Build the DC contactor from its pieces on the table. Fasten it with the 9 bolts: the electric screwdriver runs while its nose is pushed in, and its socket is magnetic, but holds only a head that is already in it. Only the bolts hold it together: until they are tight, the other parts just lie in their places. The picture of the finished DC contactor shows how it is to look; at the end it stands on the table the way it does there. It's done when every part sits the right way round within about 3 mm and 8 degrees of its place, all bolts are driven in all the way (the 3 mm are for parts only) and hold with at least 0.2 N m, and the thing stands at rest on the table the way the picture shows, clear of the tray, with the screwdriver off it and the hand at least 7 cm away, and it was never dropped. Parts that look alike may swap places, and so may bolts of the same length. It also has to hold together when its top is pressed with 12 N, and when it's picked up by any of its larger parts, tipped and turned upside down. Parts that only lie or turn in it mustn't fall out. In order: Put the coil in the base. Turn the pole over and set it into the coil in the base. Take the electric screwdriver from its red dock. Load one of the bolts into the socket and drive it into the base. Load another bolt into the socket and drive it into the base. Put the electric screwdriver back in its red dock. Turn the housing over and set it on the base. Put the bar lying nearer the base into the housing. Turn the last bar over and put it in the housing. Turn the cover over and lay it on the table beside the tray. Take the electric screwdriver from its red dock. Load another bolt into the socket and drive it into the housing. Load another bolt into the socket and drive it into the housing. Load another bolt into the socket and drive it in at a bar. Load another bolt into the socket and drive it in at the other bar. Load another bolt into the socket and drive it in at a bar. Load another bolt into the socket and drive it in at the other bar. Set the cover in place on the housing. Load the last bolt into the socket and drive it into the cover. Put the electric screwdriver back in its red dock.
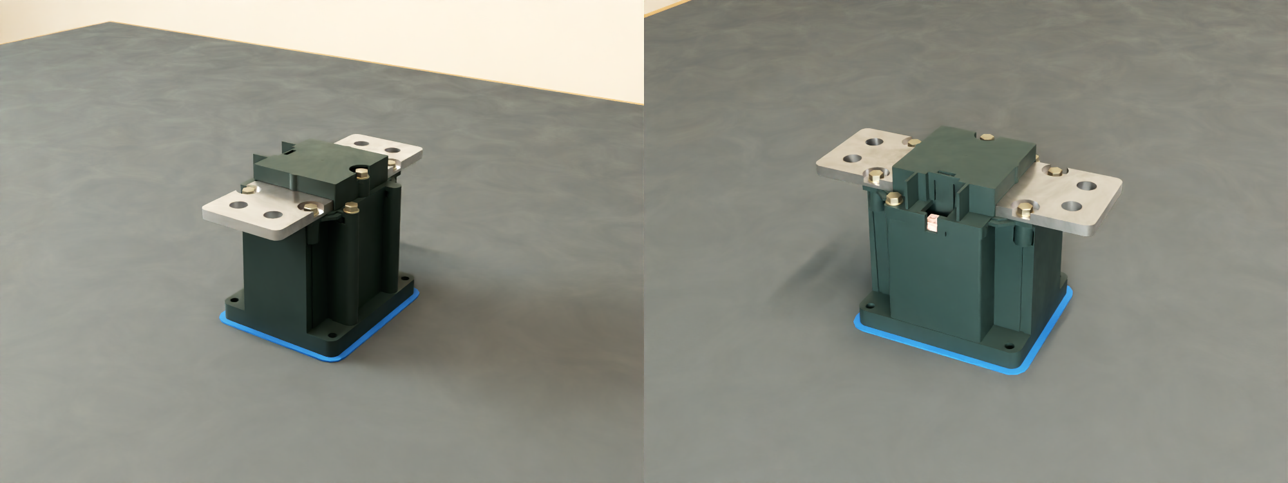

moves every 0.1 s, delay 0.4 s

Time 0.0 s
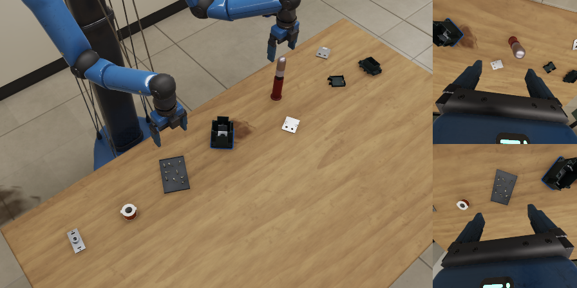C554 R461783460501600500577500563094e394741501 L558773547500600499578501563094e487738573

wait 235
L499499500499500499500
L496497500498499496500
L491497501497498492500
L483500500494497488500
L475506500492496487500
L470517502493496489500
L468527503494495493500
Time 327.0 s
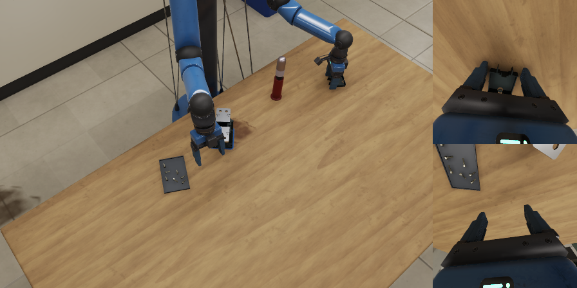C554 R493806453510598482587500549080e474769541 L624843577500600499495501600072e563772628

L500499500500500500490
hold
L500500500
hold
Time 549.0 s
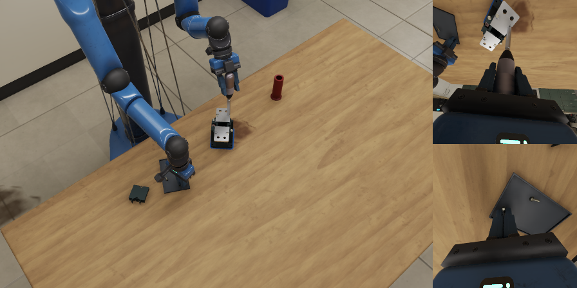C554 R467842449501600502420500560006e413764505 L511785510520588457591500540039e471773598

L499498500
hold
hold
hold
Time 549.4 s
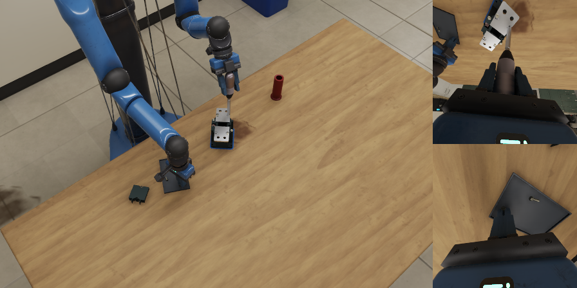C554 R467842450501600502420500560003e413764505 L512785510519588457591500540039e471773598

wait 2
L499500500
L499501500
L500502500
L500503501
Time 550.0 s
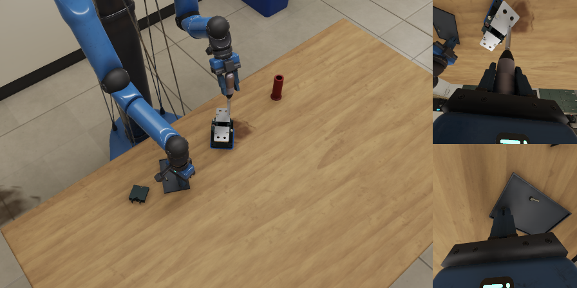C554 R467842450501600502420500560003e413764505 L511785510519588457591500540039e471773598

L500503501
L499503500
L499504500
L499505500
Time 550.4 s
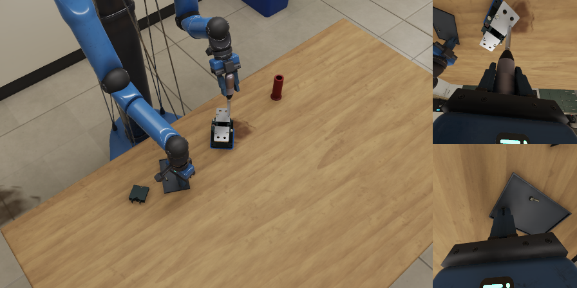C554 R467842450501600502420500560003e413764505 L511786509519588457591500540039e471773598

hold
L500504500
hold
L499504499
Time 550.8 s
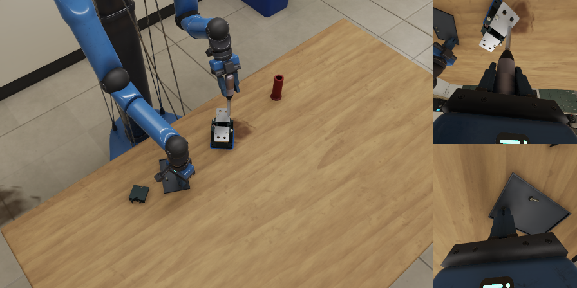C554 R467842450501600502420500560003e413764505 L511787510520588457591500540039e470773599

L499504500
L500504500
hold
L500504500
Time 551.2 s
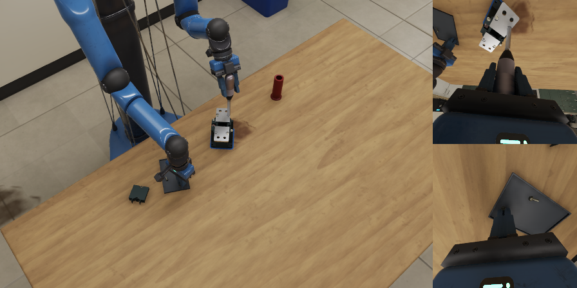C554 R467842450501600502420500560003e413764505 L511787510519588456591500540039e470773599

hold
hold
L500504501
hold
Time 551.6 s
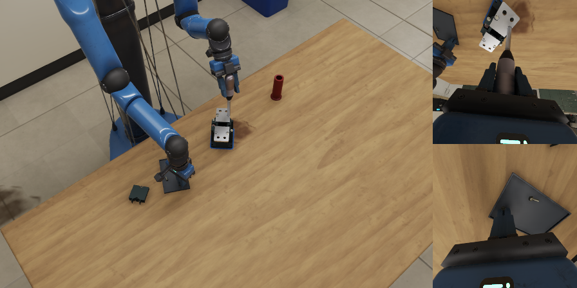C554 R467842450501600502420500560003e413764505 L511787509519588456591500540039e470773599

hold
hold
hold
hold
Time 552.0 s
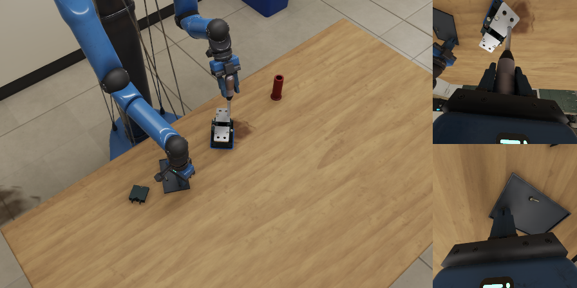C554 R467842450501600502420500560003e413764505 L512787510519588456591500540039e470773599

L499504499
hold
hold
hold
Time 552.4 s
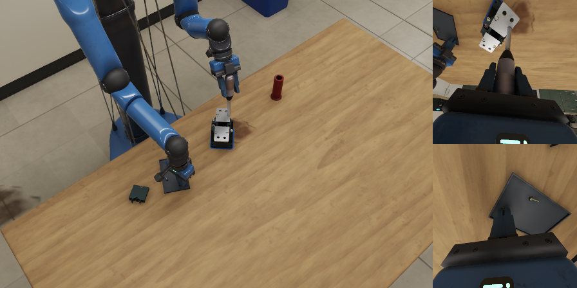C554 R467842450501600502420500560003e413764505 L512788510519588456591500541039e470773599

L500503501
L500504501
hold
hold
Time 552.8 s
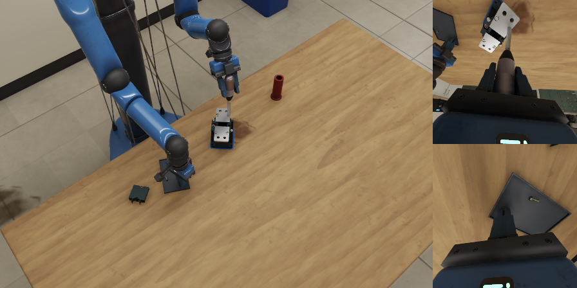C554 R467842450501600502420500560003e413764505 L511788509520588457591500540039e470773599

hold
hold
L500504500
hold
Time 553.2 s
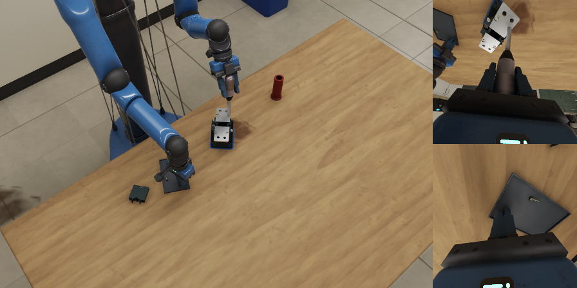C554 R467842450501600502420500560003e413764505 L511788510519588456591500541039e470773599

hold
hold
hold
hold
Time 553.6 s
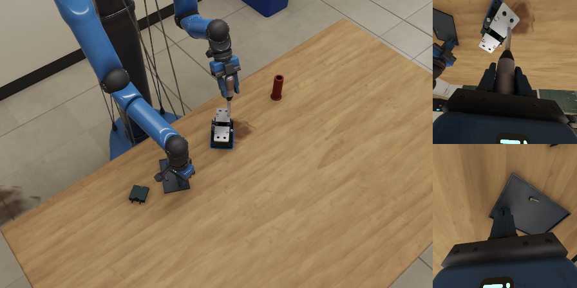C554 R467842450501600502420500560003e413764505 L511788510519588456591500540039e470773599

hold
L500504500
hold
L499503501
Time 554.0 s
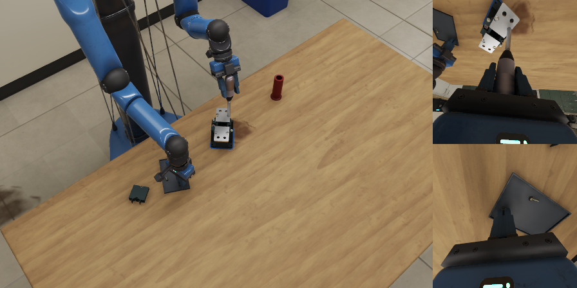C554 R467842450501600502420500560003e413764505 L511788510519588456591500541039e470773599

hold
hold
hold
L499504500
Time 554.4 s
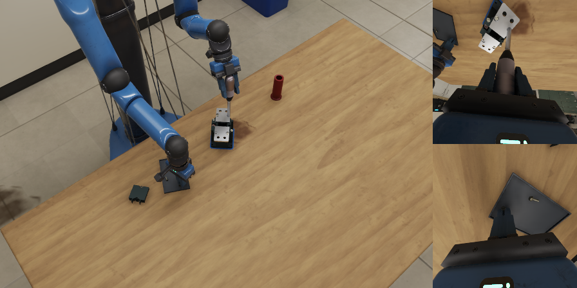C554 R467842450501600502420500560003e413764505 L512789510520588457591500541039e470773599

hold
hold
L500504501
hold
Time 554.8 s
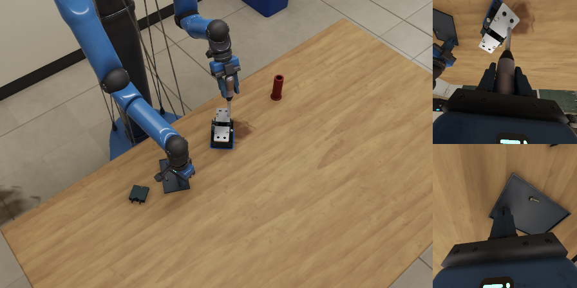C554 R467842450501600502420500560003e413764505 L511788510519588456591500541039e470773600

hold
hold
hold
hold
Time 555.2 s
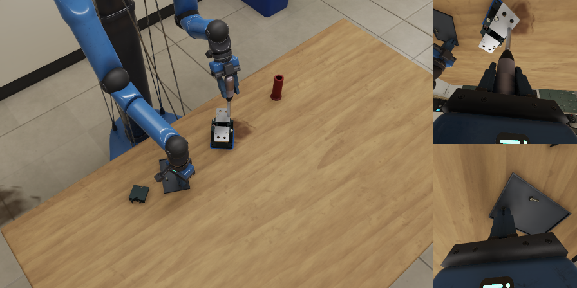C554 R467842450501600502420500560003e413764505 L511789510520588456591500540039e470773600

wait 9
R500498500 L499503500
R500496500 L499501500
R500489500 L500498500
R500482501 L500495500
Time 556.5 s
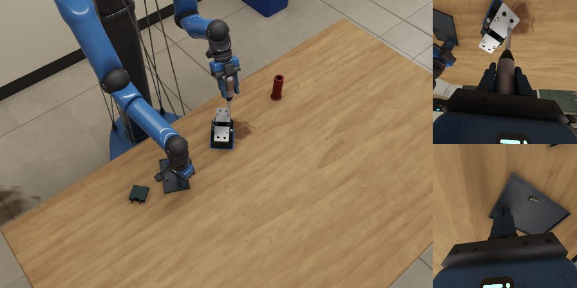C554 R467842450501600502420500560003e413764505 L511789510519588456591500540039e470773600

R500479502501505498500 L500488500
R501479503503511496500 L499478500
R502485505506518494500 L495474494
R503493505508524492500 L491476486
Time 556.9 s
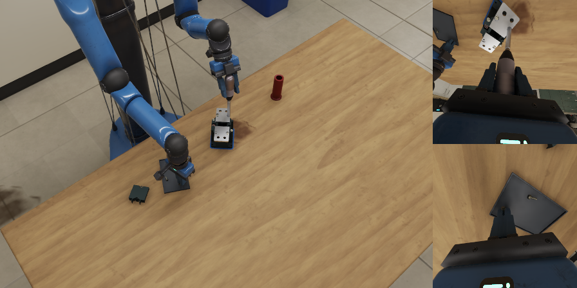C554 R467838450501600502420500560003e412764505 L511788510519588457591500540039e470773599

R503497505510527491500 L485483476500501500500
R504498505512529491500 L479490467499502500500
R504498506514530492500 L474493462499502500500
R504498506515529493500 L472494461
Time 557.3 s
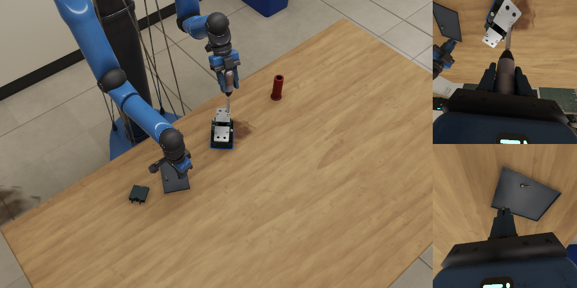C554 R468831452509599507435501576003e410766507 L510779508519588457591500540039e472773594

R504498506515528494500 L471496461
R503498507516528495500 L472497462
R503498506518527495500 L474497462
R503498506519527495500 L476497464500499500500
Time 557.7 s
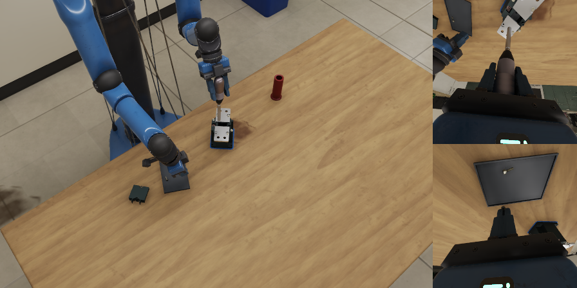C554 R470830454528594518474490596003e406767507 L500775493518588456592500538039e474771583

R503497506520526497500 L481500471
R503497506521525498500 L485503480500499500500
R504497506522525498500 L491506490
R503497506523524498500 L496508496
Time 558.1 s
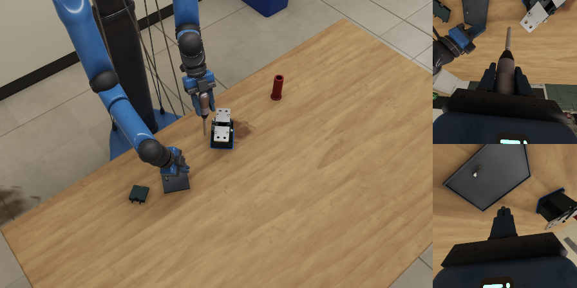C554 R471829456545586526514465592003e403768508 L488774475518588456592500539039e472767569

R503497507523523498500 L499507500
R503496506524522499500 L500503501
R502496505525521499500 L500501500
R502496504526521499500 L500500500501500500500
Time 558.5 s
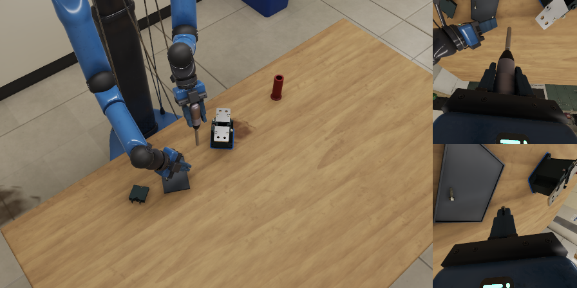C554 R472828459559574532544437564003e400768508 L483777467519588457592500540039e470764562

R503497505527520500500
R503497505527519500500
R502496505527518500500
R502496505528517500500
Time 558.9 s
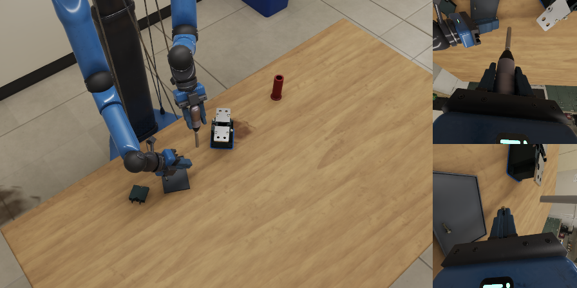C554 R473827461572560536557420518003e398769509 L483779467519588457592500540039e470764563

R503496505529516500500
R502496505529515500500
R502496504529514500500
R502496503530514500500
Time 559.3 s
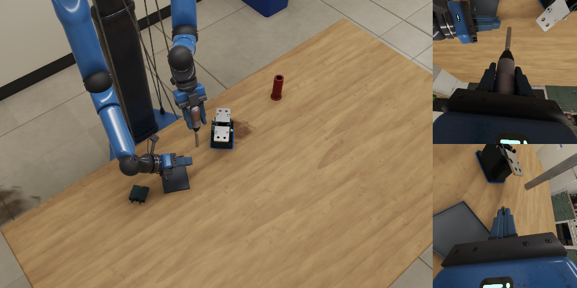C554 R475825463582544535555424467003e396769510 L483779467519589458592500540039e470764562

R502497503531513500500
R502497504530511499500
R503496505527510499500
R505495506523508500500
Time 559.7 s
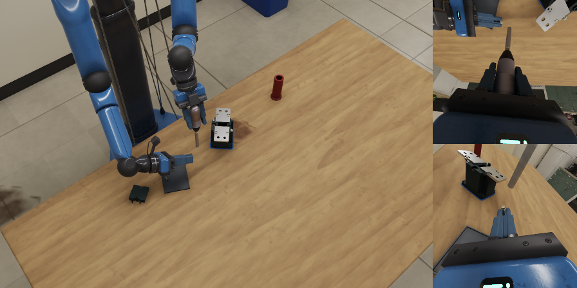C554 R476824465590529532543449425003e395770511 L483779467519589457592500540039e470764562

R508495508516505500500
R510494509508503499500
R508495508
R505497506501500500500
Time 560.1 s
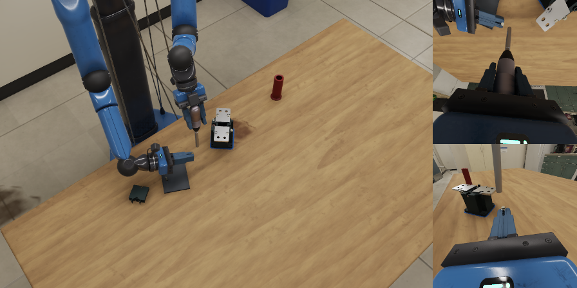C554 R477822467595515526528488405003e395770512 L483779467519589457592500540039e470764562

R503498503
hold
hold
hold
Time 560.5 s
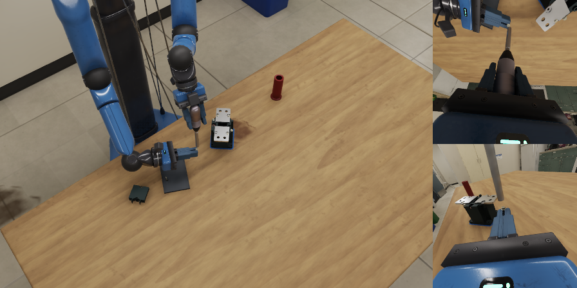C554 R481821470596512524524499403003e394771516 L483779467519589457592500540039e470764562

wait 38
L500499501
L500501501
L499503501
L499505501
R500499500 L499504501
L499502501
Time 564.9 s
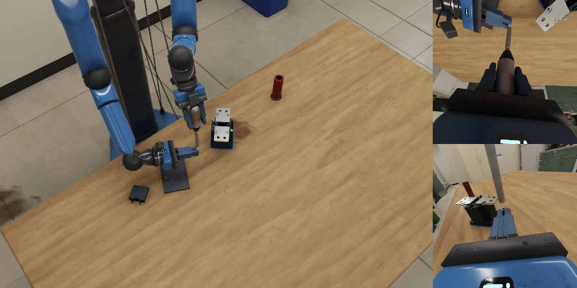C554 R481820471596512524524499403003e394771517 L483779467519589457592500540039e470764562

L499501500
L500500500
L500500501
L500501501
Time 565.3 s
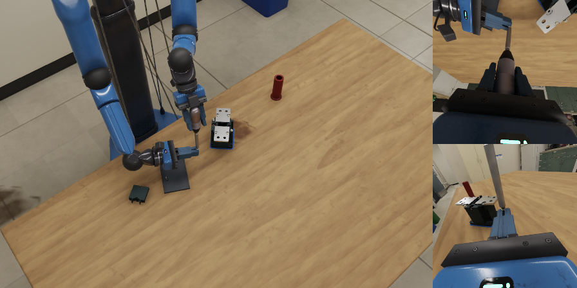C554 R481820470596512524524499403003e394771517 L482781467519589457592500540039e470765563

hold
L500501501
hold
hold
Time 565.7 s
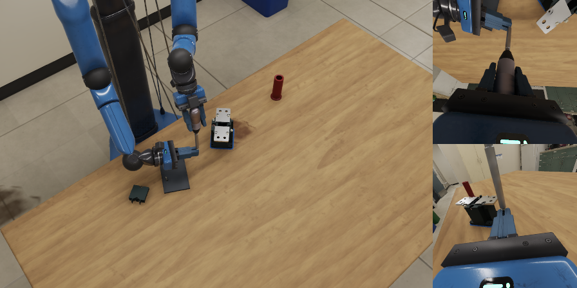C554 R481820470596512524524499403003e394771517 L482782467519588457592500540039e470765564

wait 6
L500502500
L500503500
L500504501
L500504501
L500504501
L500504501
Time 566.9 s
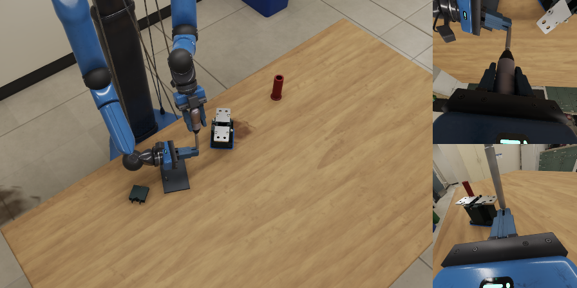C554 R481820471596512524524499403003e394771517 L482782467519588457592500540039e470765564

L500504500
L500502500
hold
L499500501
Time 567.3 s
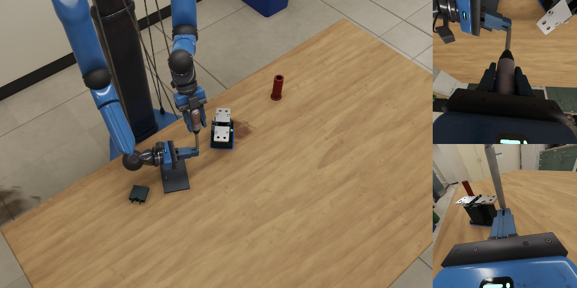C554 R481821471596512524524499403003e394771517 L483783467519588457592500540038e470765564

L499498501
hold
L500499500
hold
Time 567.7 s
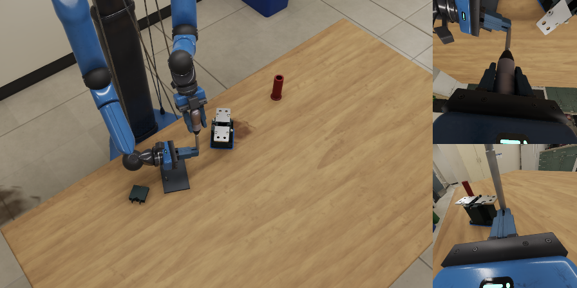C554 R481821470596512524524499403003e394771517 L483783467519588457592499540039e470765565

hold
hold
L499500501
hold
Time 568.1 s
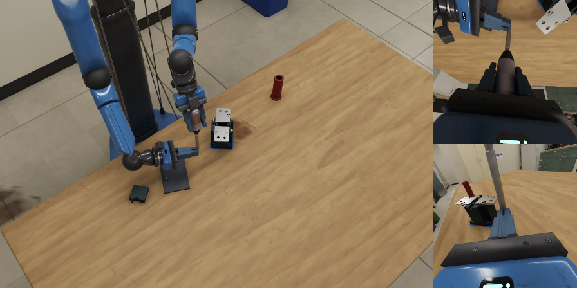C554 R481820470596512524524499403002e394771517 L483782467519588457592499540039e470765564

hold
hold
hold
hold
hold
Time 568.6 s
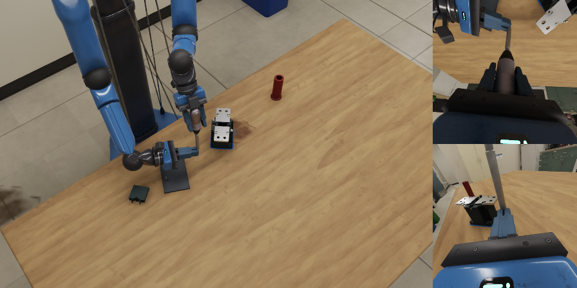C554 R481820470596512524524499403002e394771517 L483783467519588457592499540039e470765564

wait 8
R500499500500500500514
R500499500500500500509
hold
hold
R499499501 L500499499
R497499500 L500497500
R493499499499500500507 L500493501
R488499498498500500500 L502489504
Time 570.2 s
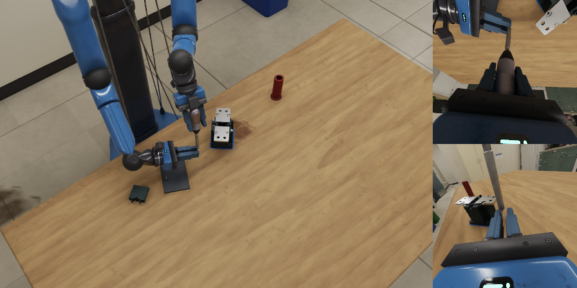C554 R481820470596512524524499403016e394771516 L483783468519589458592499540039e470765564

R484498497494498501516 L506487508
R481497495487496502500 L512488516
R482496494480494504523 L518491524
R483495495475493505500 L525495531
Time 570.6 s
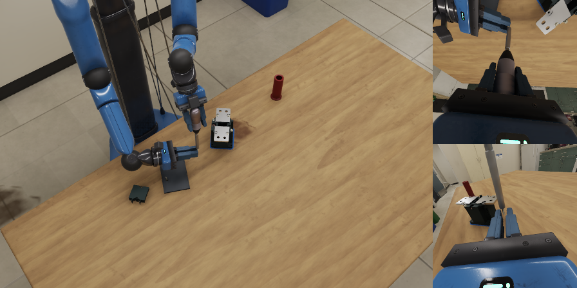C554 R480820470596512524524499403011e394771517 L483782468519589458592500540039e470765564

R483496496472491506510 L527498534
R483496496471490507500 L523503531
R482496495472490508509 L516507523
R481497494473489509500 L508511513
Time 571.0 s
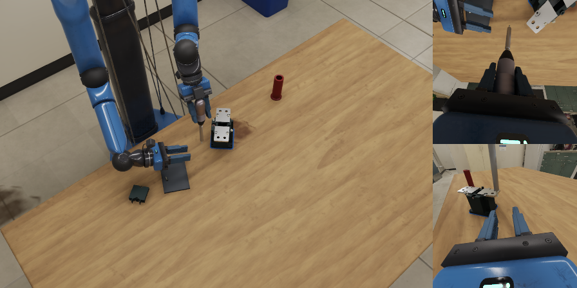C554 R472819468594520526530481406036e391772519 L488777474519589457592500540039e472766568

R482497492473488509511 L503511505
R482497492473488510500 L502509501
R481496492474487511510 L501505500
R480494492475487513500 L500501501
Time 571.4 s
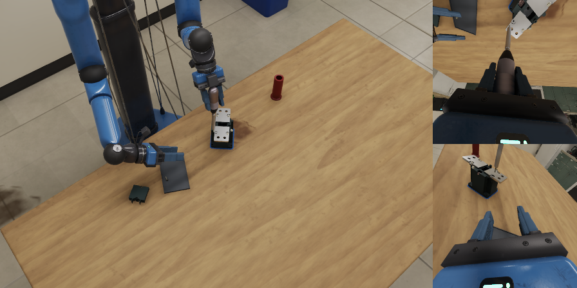C554 R464817466587542526546448428055e389772524 L498779487518588457592500540039e474770578

R479494492476487514503
R478494492477485515500
R478493491478484516500
R477493489479485517500
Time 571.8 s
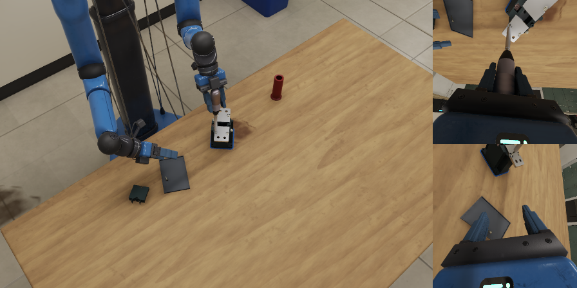C554 R456815462574564519566434464077e388773527 L499783488519589457592500540039e473771581

R476493489481485518500
R475492490483484520500
R475491491484484520500
R477491491486486519500
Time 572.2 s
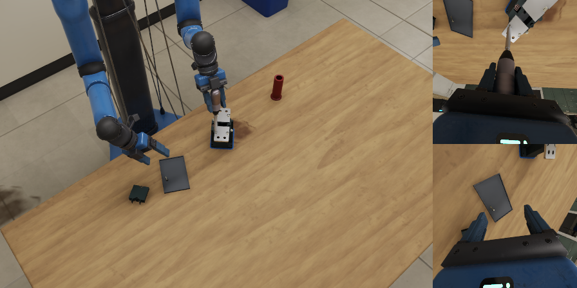C554 R446812458554584506584446504080e387773529 L499783489519588457592500540039e473771581

R480492492490489516500
R486495495494493511500
R493498497497496507500
R497499499
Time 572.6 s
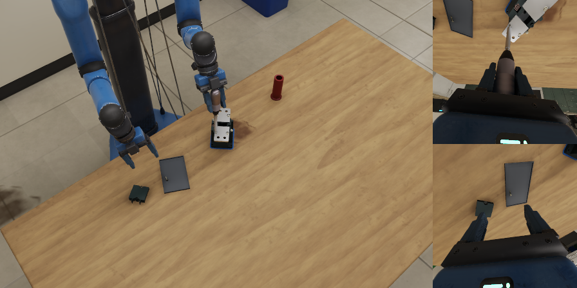C554 R435809453528596491590477537080e387773529 L499783488519589457592500540039e473771581

hold
hold
hold
R500500500499500500500
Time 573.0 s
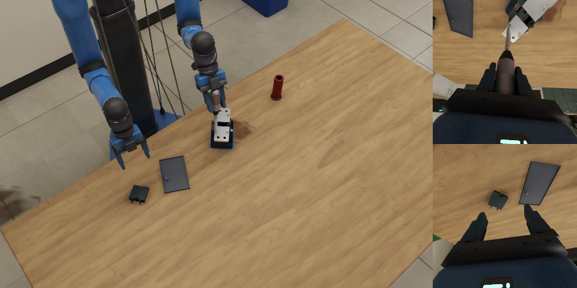C554 R429807451512598482587499549080e388773529 L499783489519588457592500540039e473771581

hold
R500499500500500500500
hold
hold
hold
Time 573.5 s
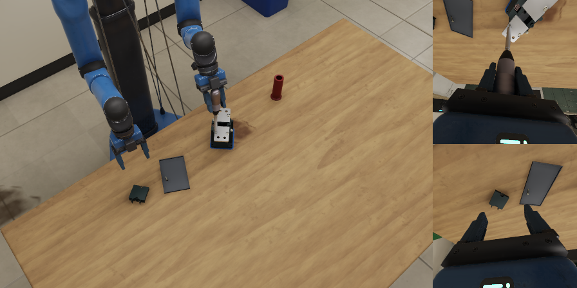C554 R429806450511598482587499550080e388773529 L499783489519588457592500540039e473771581

hold
hold
hold
hold
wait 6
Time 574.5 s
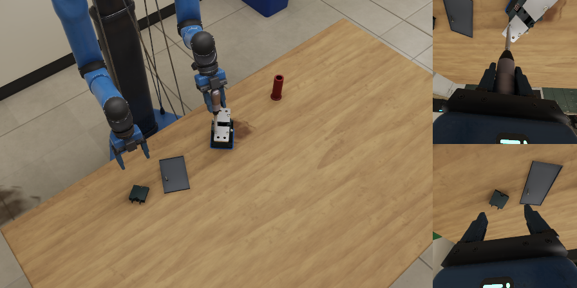C554 R429806450511598482587499550080e388773529 L499783489519589457592500540039e473771581

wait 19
L500499501
L500500501
hold
L500501500
L500501500
